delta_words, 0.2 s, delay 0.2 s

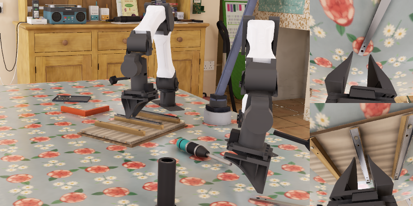R -74 429 1697, 7 100 -5, 59 0 81, 32. L 255 436 1091, -13 99 3, -29 -1 -96, 42. Camera 473, 0 22 98, 100 -2 0

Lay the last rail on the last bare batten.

L right 7 down 15 near 6 cw 7 tipright 2
